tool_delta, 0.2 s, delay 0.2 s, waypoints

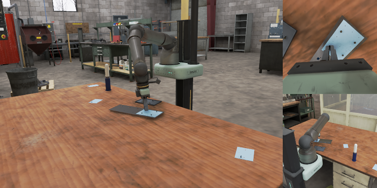R 12 425 1268, 10 99 1, 15 0 -99, 5. Base. Camera 1209, -1 26 97, 100 3 0

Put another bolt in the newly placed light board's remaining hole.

R502496501494501554499 B500500500
